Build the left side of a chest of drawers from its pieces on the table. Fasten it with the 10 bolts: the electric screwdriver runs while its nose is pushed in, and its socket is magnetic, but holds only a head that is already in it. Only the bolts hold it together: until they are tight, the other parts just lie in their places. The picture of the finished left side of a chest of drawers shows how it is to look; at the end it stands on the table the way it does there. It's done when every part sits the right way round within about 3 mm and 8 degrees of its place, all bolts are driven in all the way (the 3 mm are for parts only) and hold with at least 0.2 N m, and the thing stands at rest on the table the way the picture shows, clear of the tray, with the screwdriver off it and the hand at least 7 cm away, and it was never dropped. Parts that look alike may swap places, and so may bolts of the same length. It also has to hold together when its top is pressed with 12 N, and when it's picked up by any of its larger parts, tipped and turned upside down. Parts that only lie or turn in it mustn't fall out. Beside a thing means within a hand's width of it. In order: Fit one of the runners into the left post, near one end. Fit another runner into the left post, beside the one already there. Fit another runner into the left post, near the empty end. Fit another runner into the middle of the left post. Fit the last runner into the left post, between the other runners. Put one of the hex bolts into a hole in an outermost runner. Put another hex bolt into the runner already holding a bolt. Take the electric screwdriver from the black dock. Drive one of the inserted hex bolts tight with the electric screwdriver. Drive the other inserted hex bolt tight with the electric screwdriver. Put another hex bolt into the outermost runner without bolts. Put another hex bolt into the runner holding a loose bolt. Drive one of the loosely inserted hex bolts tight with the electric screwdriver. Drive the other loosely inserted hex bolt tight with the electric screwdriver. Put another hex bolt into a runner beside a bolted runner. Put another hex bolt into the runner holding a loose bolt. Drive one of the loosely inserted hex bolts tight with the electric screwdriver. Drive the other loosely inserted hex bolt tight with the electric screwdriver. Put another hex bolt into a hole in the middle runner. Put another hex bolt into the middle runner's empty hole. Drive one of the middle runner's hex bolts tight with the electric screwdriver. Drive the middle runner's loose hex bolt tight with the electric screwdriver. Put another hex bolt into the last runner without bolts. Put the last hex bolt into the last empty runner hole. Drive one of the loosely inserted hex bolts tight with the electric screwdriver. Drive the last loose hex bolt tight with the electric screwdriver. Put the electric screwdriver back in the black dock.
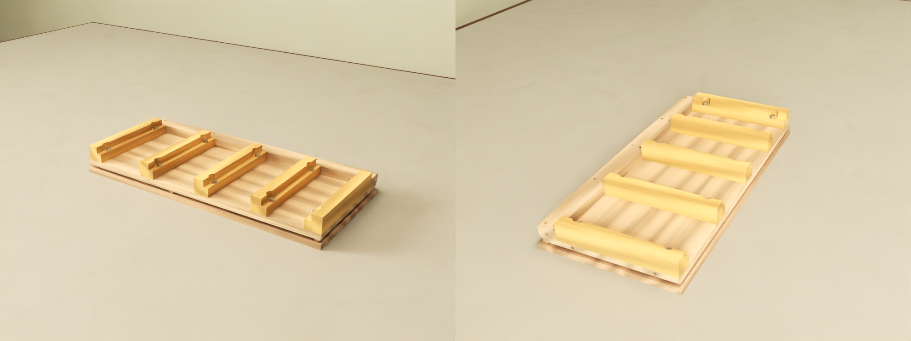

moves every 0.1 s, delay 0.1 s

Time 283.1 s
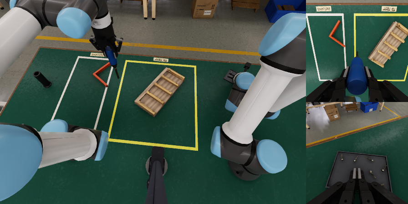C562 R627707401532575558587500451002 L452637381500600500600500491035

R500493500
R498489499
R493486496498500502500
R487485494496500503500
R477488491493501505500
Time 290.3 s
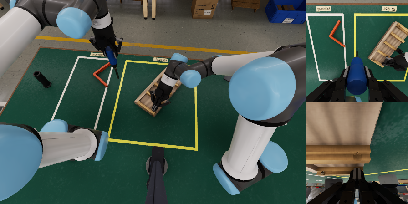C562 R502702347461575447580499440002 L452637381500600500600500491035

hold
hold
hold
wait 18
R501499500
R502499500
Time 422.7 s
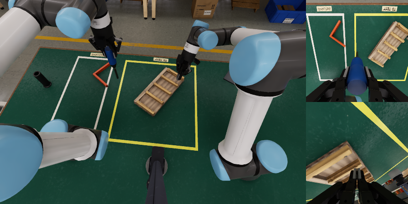C562 R532695394469583453549471418002 L451637381500600501600500491035

R467499500503487513500
R467499499503487512500
R468499499503487512500
R469500498503488512500
R473502498503489511500
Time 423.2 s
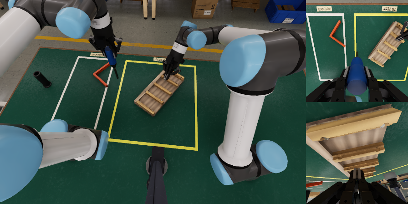C562 R514695393463578449573489432002 L451637381500600501600500491035

R479506499502492509500
R485508499501494507500
R491510499501497504500
R496510500501499502500
R499507500
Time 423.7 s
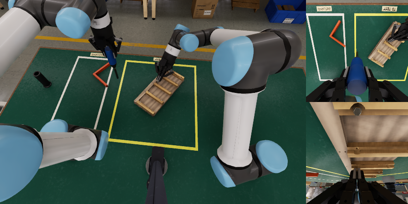C562 R507699392460575447580499440002 L451637381500600501600500491035

R500504500
R500502500
hold
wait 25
R501501499
R501503499
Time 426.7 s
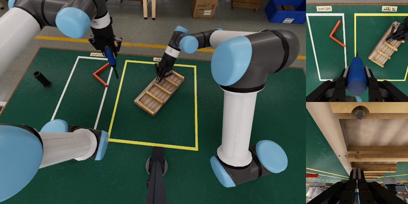C562 R507700392460575447580500440002 L451637381500600500600500491035

R501505499
R500505499
R500504499
R500504500
R500504500
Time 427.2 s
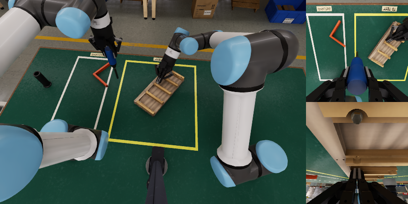C562 R507702392460574447580500440002 L451637381500600501600500491035

R500500500
hold
hold
hold
hold
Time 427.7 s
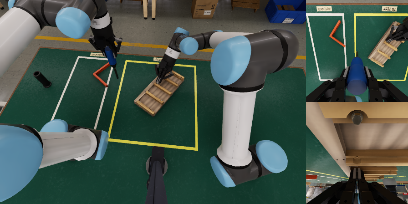C562 R507702392460575447580500440002 L451637381500600500600500491035

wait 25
R500499500
hold
R500501501
R500502501
R500503500
hold
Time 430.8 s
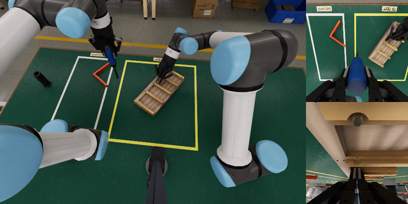C562 R507703392460575447580500440002 L451637381500600501600500491035

hold
R500500500
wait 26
R500500500500500500514
R500500500500500500503
hold
hold
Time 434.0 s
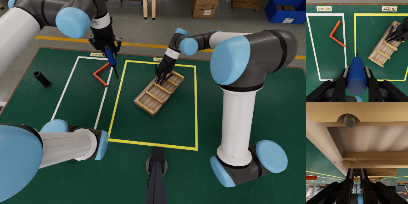C562 R507703392460575447580500440008 L451637381500600500600500491035

R500501500
R501500501
R501499502
R502496503
R503492503
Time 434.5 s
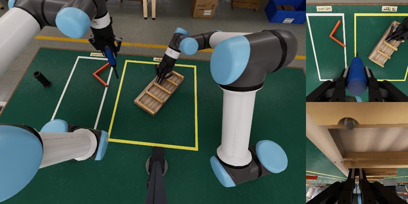C562 R507703393460575447580500440008 L451637381500600500600500491035

R503487504
R504483504
R507481503500501498500
R512481502501502496500
R520485500502503494500
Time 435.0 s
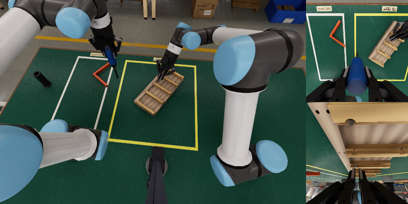C562 R510694395461576448579498439008 L451637381500600500600500491035

R529491498502506492500
R537496498503508489500
R542498497504509486500
R546501496505509485500
R547503496505509485500
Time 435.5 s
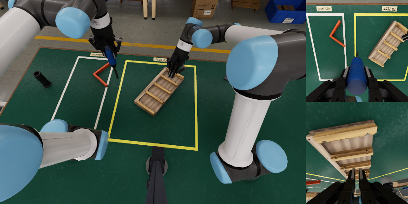C562 R529691394470585457569488428008 L451637381500600500600500491035

R547503497504510484500
R546502498504510484500
R546502499505509484500
R547502499505509484500
R547502499505510484500
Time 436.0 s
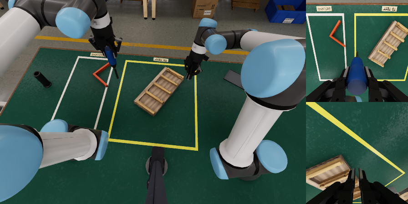C562 R555692393489594469549478416008 L451637381500600500600500491035

R547502498505510485500
R547502497504509485500
R549501496504509484500
R547501496505510484500
R546502497505510484500
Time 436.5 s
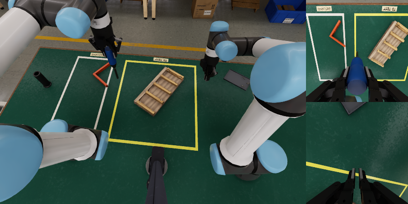C562 R581693392510597478526476407008 L451637381500600500600500491035

R546502497504509484500
R545501496504509484500
R547501496505510484500
R547502496505510484500
R548502497504509484500
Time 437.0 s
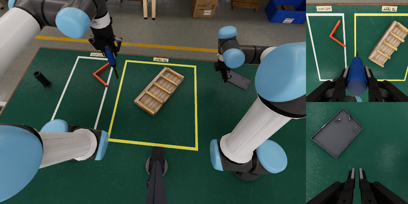C562 R607694390533593482502481402008 L451637381500600501600500491035

R546501498504509484500
R547501498505510484500
R547501498505510484500
R542503497504509485500
R537505497503507487500
